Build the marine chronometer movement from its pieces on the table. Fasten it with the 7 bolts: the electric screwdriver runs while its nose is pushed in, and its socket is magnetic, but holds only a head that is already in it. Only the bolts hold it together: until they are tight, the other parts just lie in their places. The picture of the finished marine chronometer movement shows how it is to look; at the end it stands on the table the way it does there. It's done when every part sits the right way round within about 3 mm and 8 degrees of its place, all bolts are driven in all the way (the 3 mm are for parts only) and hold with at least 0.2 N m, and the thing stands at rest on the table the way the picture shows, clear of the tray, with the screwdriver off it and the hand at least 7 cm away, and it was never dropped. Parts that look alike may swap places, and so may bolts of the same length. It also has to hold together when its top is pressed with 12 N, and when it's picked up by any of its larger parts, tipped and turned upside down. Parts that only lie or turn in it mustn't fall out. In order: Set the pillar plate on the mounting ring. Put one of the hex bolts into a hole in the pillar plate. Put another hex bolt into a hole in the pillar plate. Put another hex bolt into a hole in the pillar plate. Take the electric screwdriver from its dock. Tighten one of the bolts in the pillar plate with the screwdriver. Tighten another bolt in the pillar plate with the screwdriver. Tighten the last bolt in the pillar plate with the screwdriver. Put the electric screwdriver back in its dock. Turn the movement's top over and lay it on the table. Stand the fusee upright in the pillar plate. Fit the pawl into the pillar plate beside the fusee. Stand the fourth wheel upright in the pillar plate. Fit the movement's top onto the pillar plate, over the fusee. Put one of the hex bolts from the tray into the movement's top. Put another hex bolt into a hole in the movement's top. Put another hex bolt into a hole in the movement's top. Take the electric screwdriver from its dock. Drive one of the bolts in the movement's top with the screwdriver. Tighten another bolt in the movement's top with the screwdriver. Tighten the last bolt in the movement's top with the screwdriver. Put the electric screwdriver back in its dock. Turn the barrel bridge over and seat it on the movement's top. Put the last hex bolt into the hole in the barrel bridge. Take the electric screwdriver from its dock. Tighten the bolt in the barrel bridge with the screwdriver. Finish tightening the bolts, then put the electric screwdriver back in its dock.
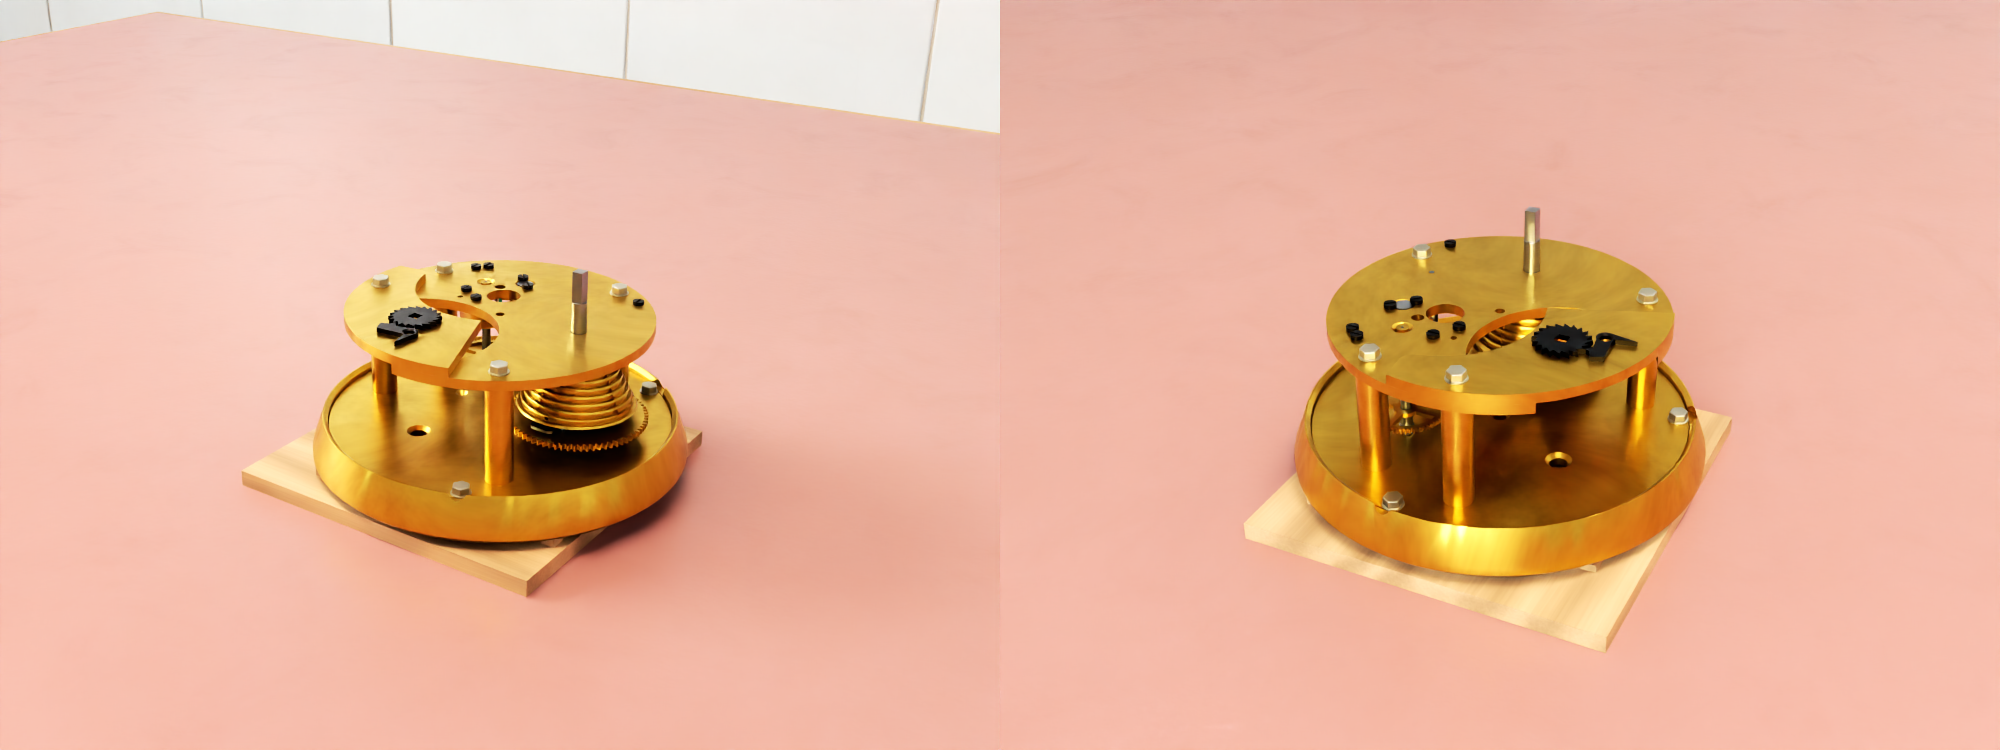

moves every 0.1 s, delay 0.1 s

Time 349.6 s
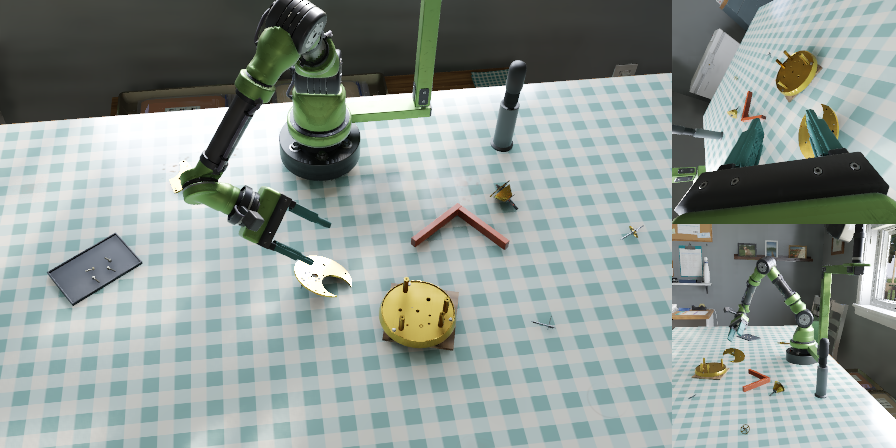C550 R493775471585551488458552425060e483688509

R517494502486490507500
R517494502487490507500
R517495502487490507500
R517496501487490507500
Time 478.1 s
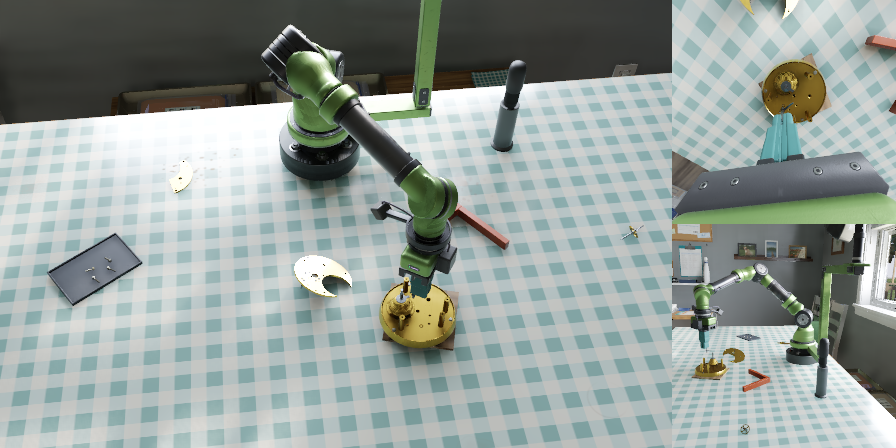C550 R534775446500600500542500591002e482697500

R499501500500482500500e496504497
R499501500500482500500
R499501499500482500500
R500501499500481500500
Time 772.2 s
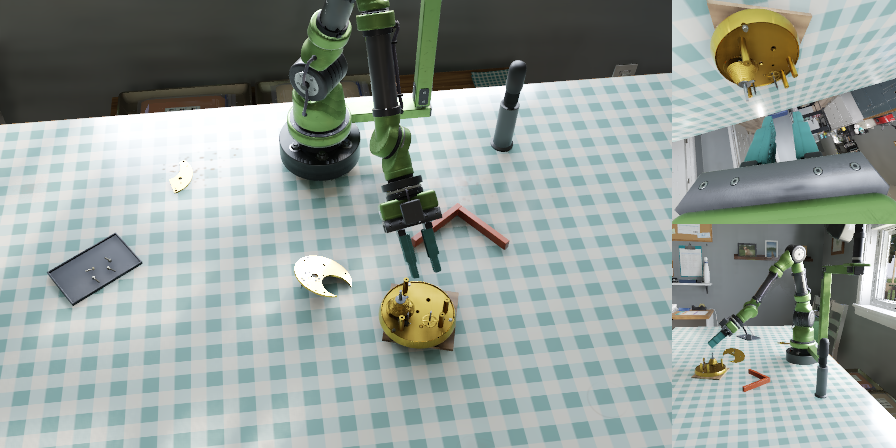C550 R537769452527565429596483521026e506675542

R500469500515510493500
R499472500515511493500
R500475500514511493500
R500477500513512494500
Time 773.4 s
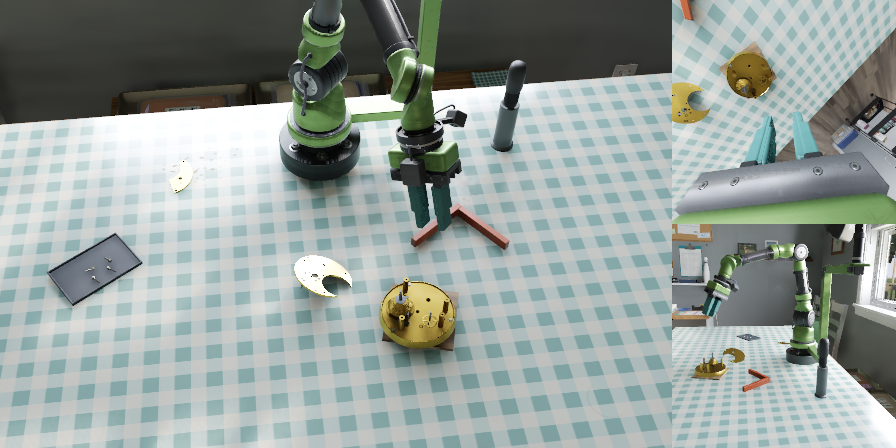C550 R537739451519591464581465453026e501673544

R499490499510515497500
R500493499510515497500
R500494499510516498500
R500495499509516499500
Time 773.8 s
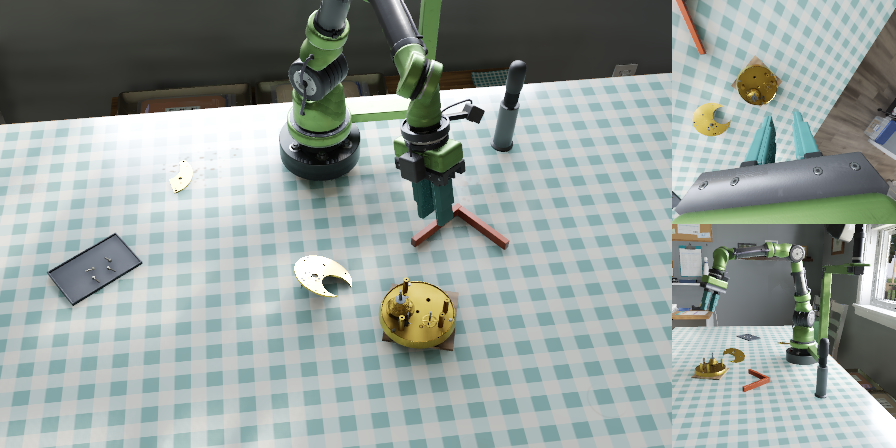C550 R537734451516595475566471431026e506675540

R500497499508516499500
R500499499508516499500
R501500499508517499500
R501501499508517500500
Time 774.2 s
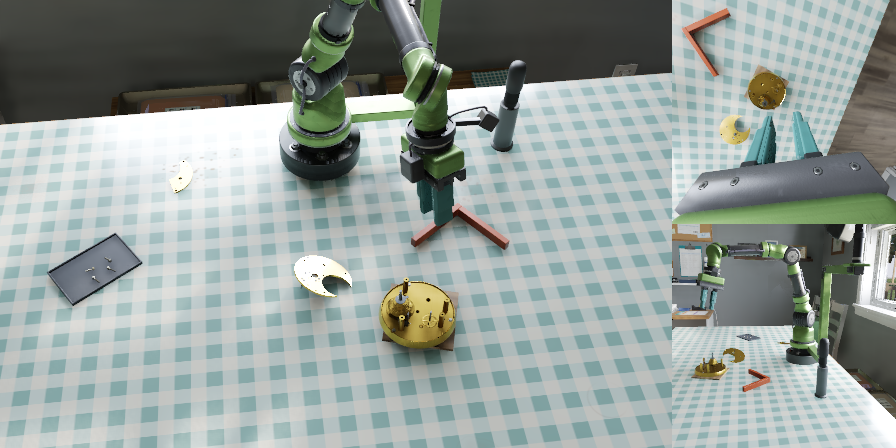C550 R537733451513598484546480414026e510678535

R500503499507517500500
R500504498506517500500
R501506498506518500500
R501508498506518501500
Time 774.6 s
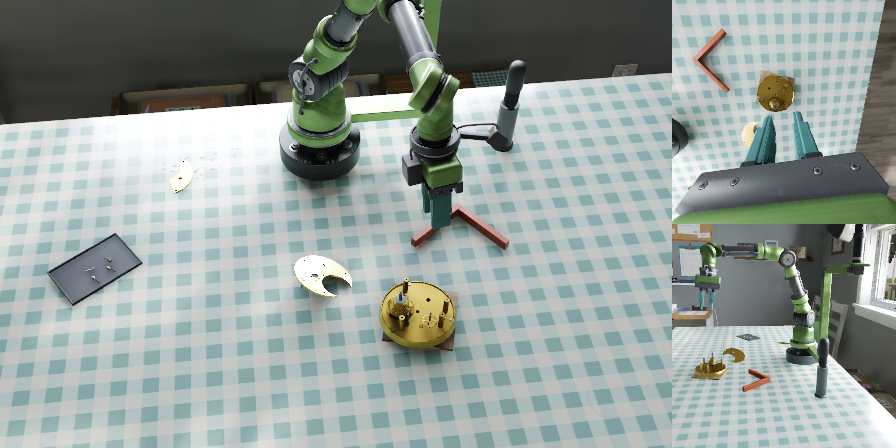C550 R538734450510599492522490403026e515681530

R500510498505518501500
R500512498504518501500
R501514498504518501500
R500516498504518502500
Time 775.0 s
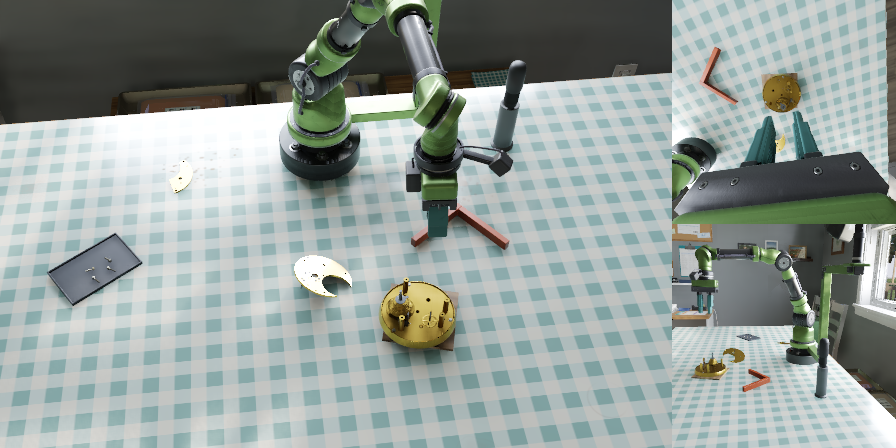C550 R538738449507600498494498400026e518684527

R500519498503518502500
R501522498502518502500e513508497
R500525497501518502500
R499528496501518502500
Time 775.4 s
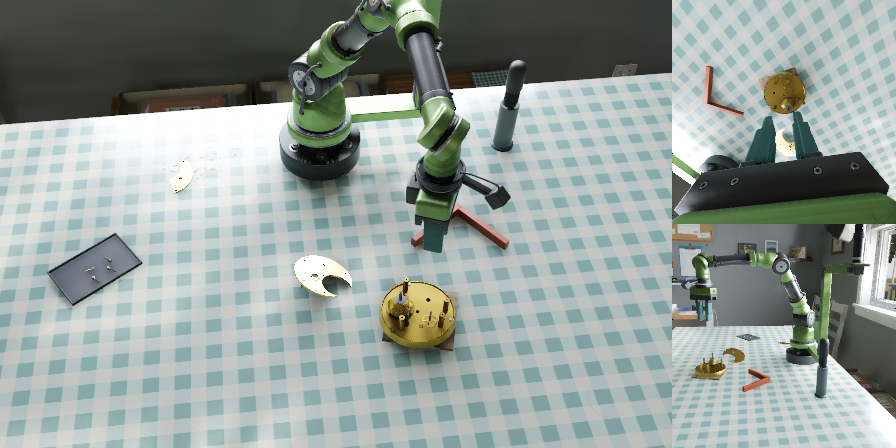C550 R538746448504600501467502406026e523687524

R500533497501518501500
R501537498500518501500
R500541498499517501500
R499544499499515502500
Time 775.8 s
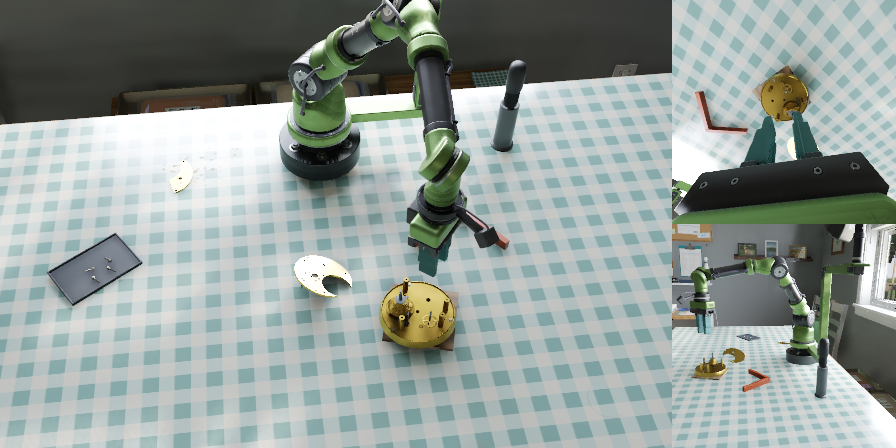C550 R538763447502600501440502420026e530693522

R499542499499513501500
R499538498499511501500
R501529498500507501500
R502520499500504500500
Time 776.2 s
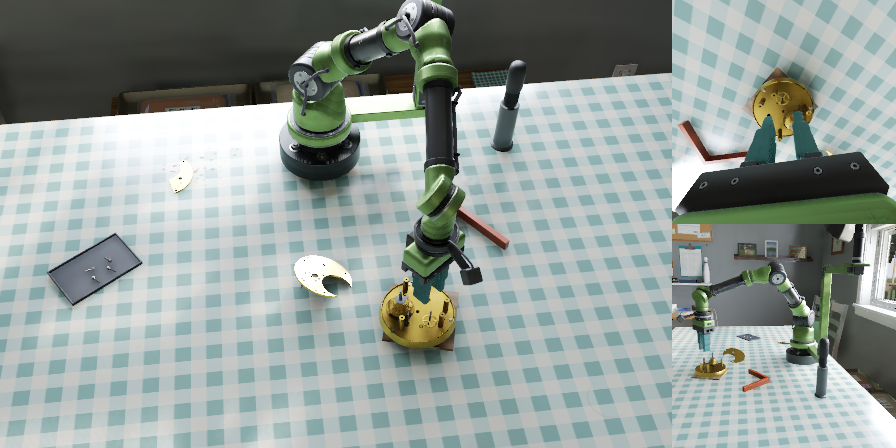C550 R538780446500600500426500433026e536699519

R501510499499502500500
hold
R500499500500500500500
hold
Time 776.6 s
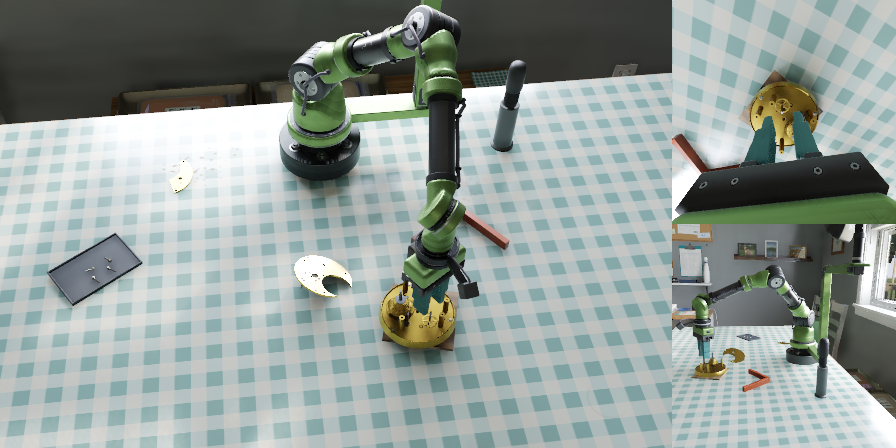C550 R538784446500600500424500435026e537700519

R500500500
hold
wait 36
R500500499500500499485
R500501499501500498500
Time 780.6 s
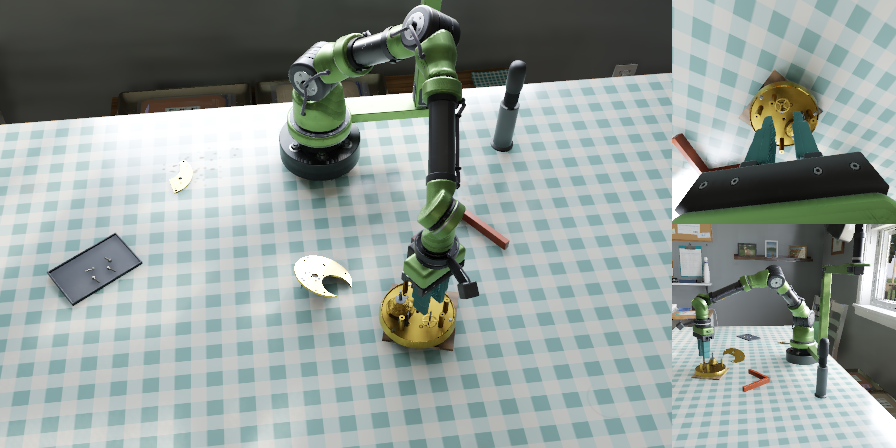C550 R538784446500600500424500435026e537700519

R500502499502500498500
R499503499502500498500
R499504499502500497500
R499504499503500496500
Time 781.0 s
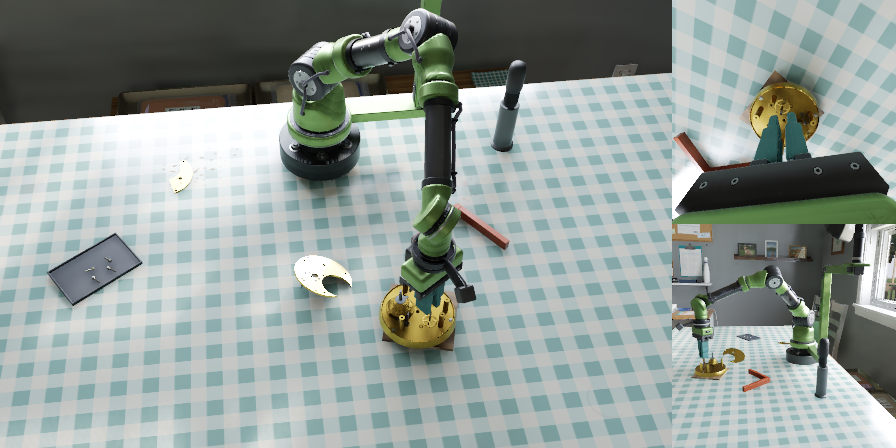C550 R538785445503600502424504435011e536700517

R499504499503500496500
R499504499503500497500
R499505500502500498500
R500507500501500498500
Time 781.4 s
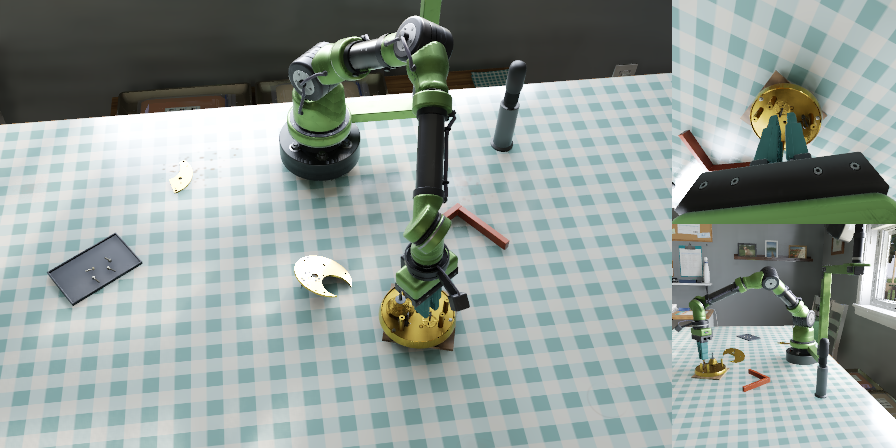C550 R537787445508599507425511435011e534701514

R500508500
R501508500
R501511501
R500512502501500501500
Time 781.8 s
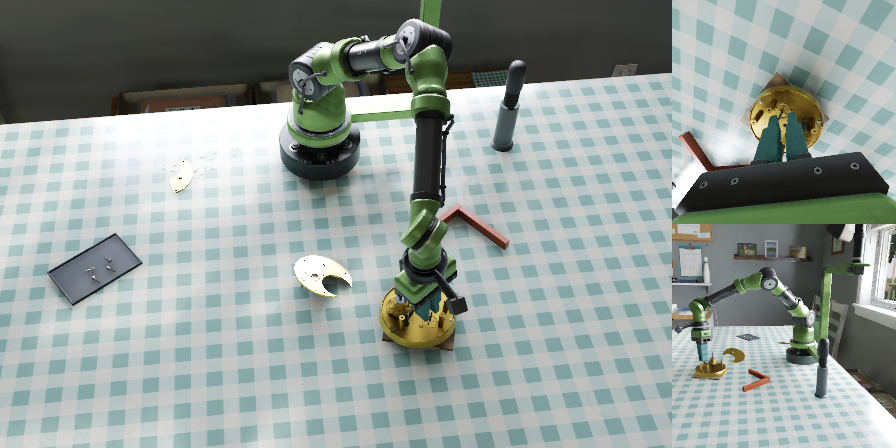C550 R538789445511599507425513435012e533702513

R499513503
R498513503
R498513503501500502488
hold
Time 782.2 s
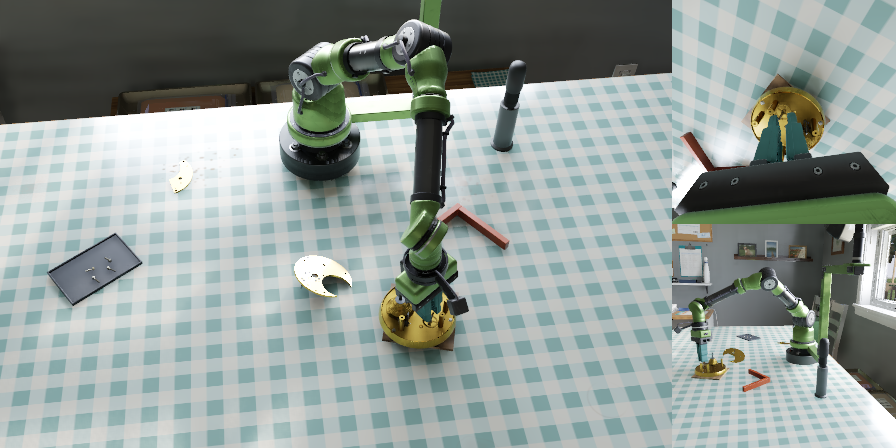C550 R538789444511599507425513435012e533702512

hold
hold
hold
hold
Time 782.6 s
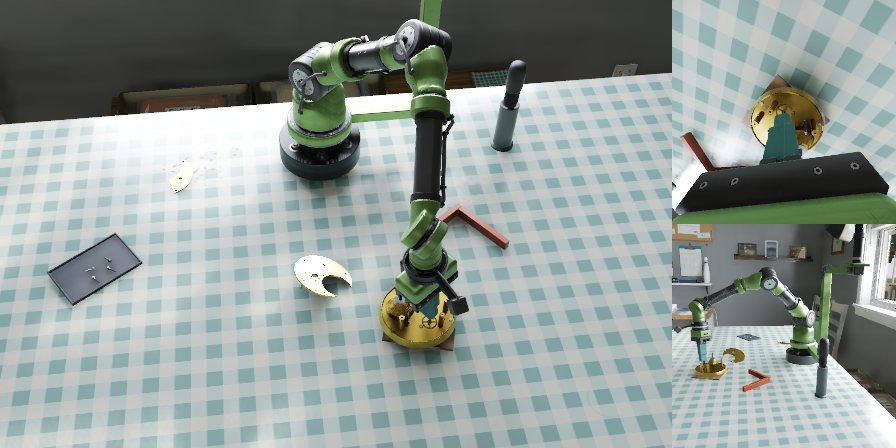C550 R538788444511599506425513435000e533702512

hold
hold
hold
R498514504
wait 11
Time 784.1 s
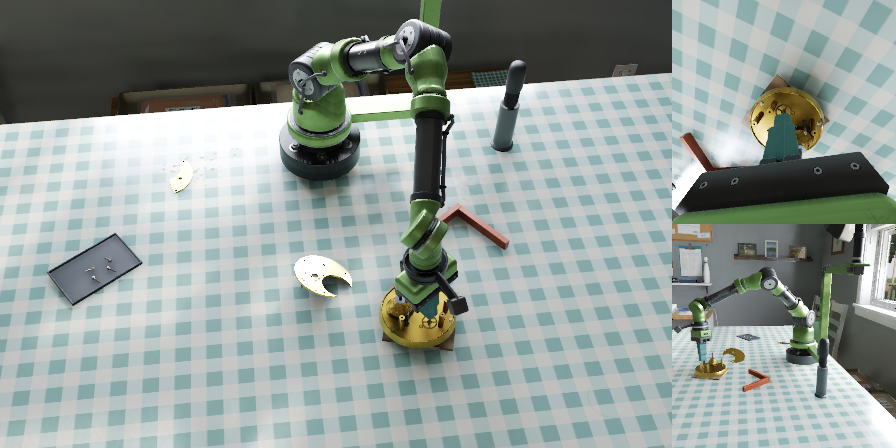C550 R538788444511599506425512435000e533702513

hold
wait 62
R498513504
R498512504
R499511503
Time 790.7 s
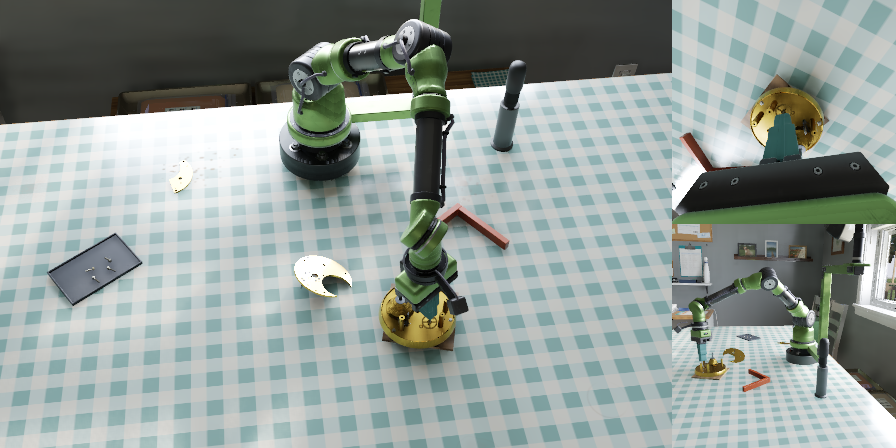C550 R538788444511599506425512435000e533702513

R499509502
R499507502
R499505501
R499504501
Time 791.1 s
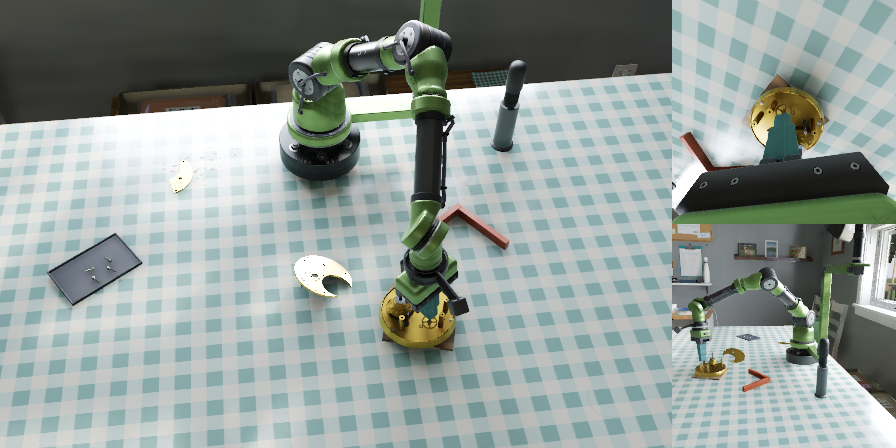C550 R538788444511599507425513435000e533702512

R499503500
R499502500
R498501500
hold
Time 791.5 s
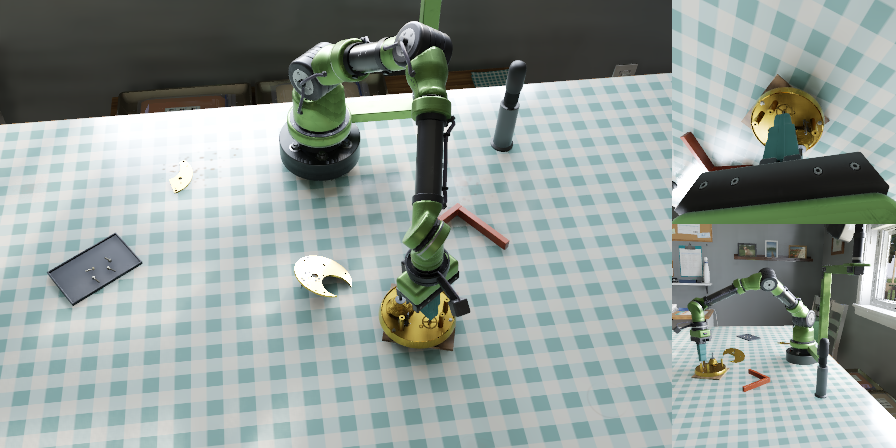C550 R538788444510599508425513435000e533703512

R499500500
R499498500
R500497500
R500497500
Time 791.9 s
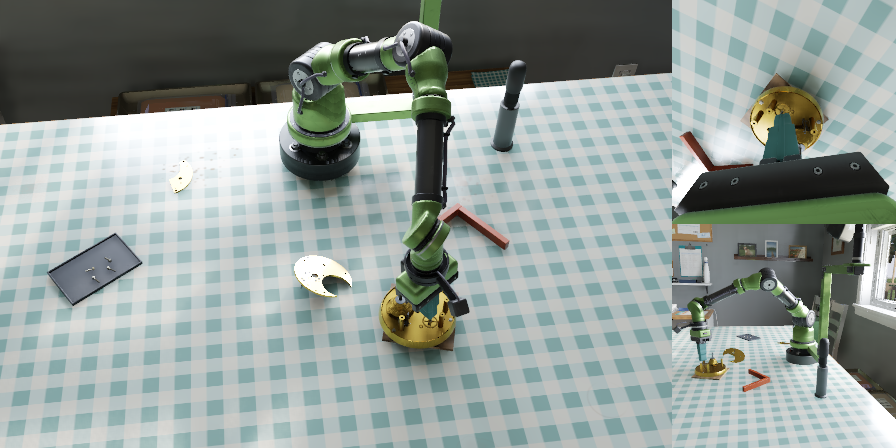C550 R538788444510599508425512435000e533702512

R500498501500500500526
R500498501499500501500
R501497501498500502500
R501496501497500503500e508500508
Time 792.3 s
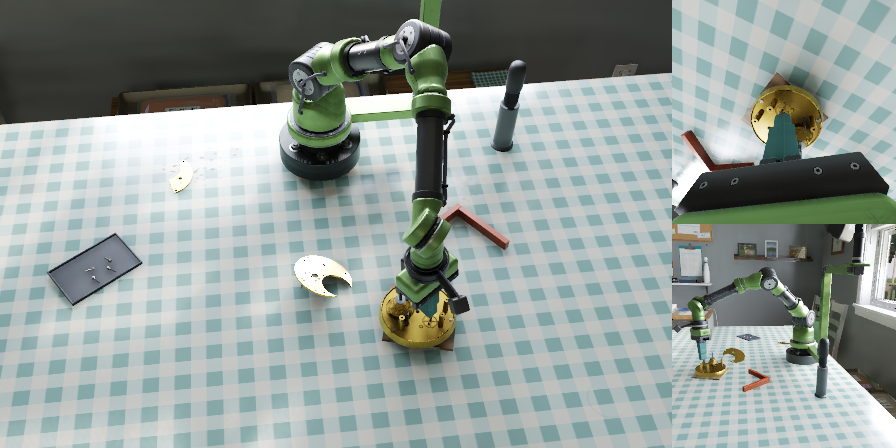C550 R538787444509599507425512435000e533702513

R500495502497500504500
R500495503496500505500
R500495502496500504500
R501497502498500503500
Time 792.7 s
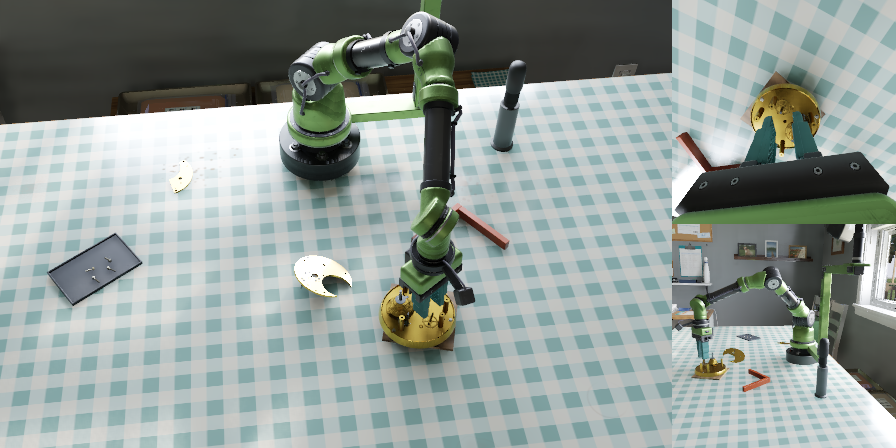C550 R538785445503600502424504435026e536701517

R500499501499500502500
R500500500
hold
hold
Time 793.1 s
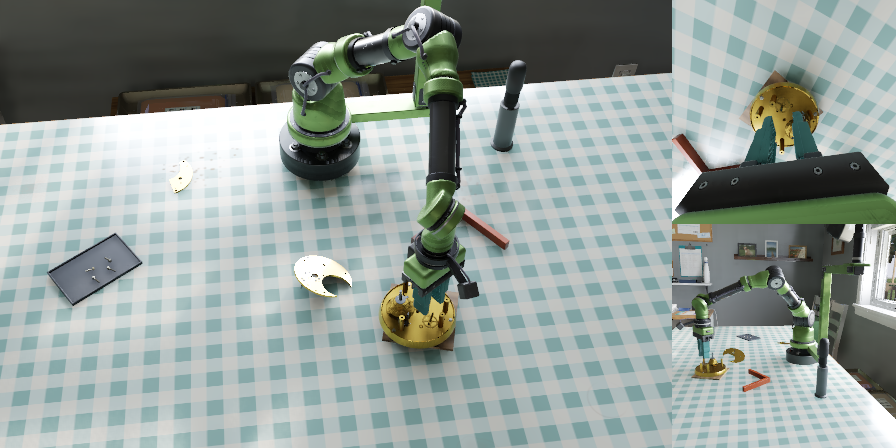C550 R538784446500600500424500435026e537701519

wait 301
R500500500500499501500
R500500500500497501500
R500500499501494501485
R500499499501490502500
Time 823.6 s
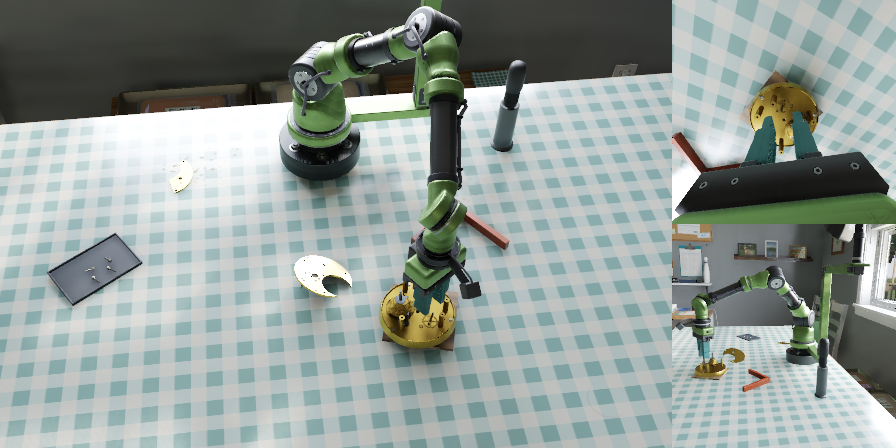C550 R538784446499600500426500432026e538701519

R501499499502486503500
R501499499502484503500
R500500498502483503500
R501500498503482502500
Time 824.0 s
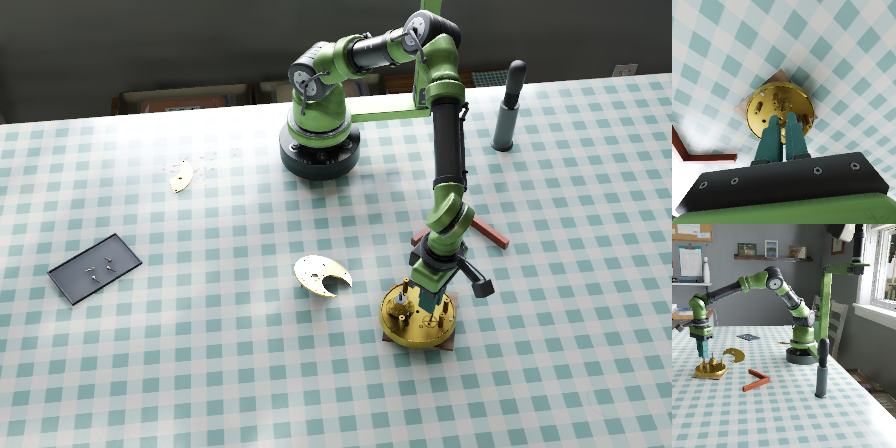C550 R538784445495600502442499418011e537701518

R501501499503483502500
R500503499502486502500
R500506500502490502500
R500508500501494501500
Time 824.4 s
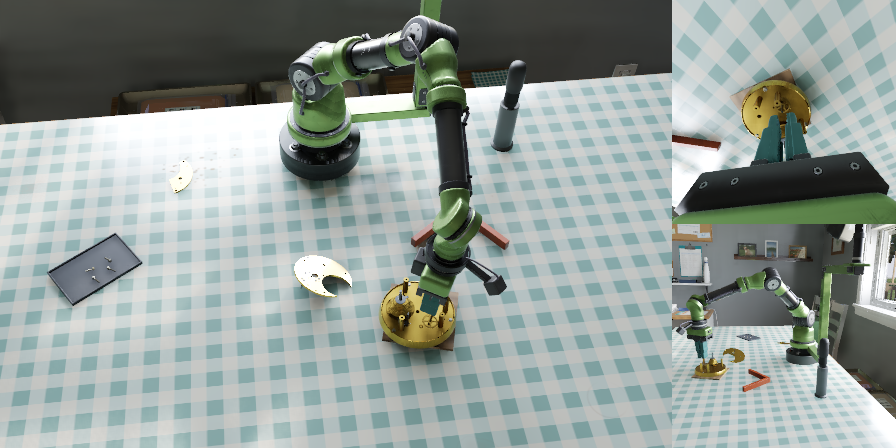C550 R539785444491599504463501407011e536702515

R499509500501497500500
R499510500
R499510500
R500510501
